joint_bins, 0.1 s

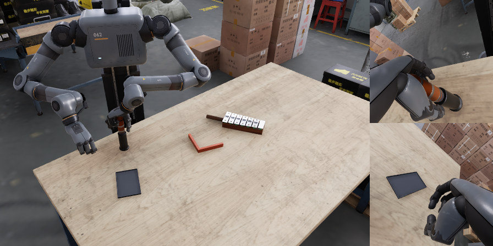R joints 9 48 -33 124 32 -63 22, 500 -153 132, 0 0 -100, 86 50 0, 3, tips 17 33 107, 25 60 109, 6 44 75, -13 41 67. L joints 31 40 -56 125 73 -74 -46, 344 -17 122, 4 1 -100, 50 87 3, 58, tips 17 -9 123, 27 -84 124, 6 -84 124, -13 -40 66. Torso joints 702. Base. Camera 1530 72 991, -79 14 -59, 18 98 -1

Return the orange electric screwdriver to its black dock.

128 128 128 128 128 128 128 6 128 128 128 128 128 128 128 128 128 128 128 128 130 128 131 131 131 125 132 155 128 128 128 128 128 128 128 128 128 128 128 128 128 128 128 128
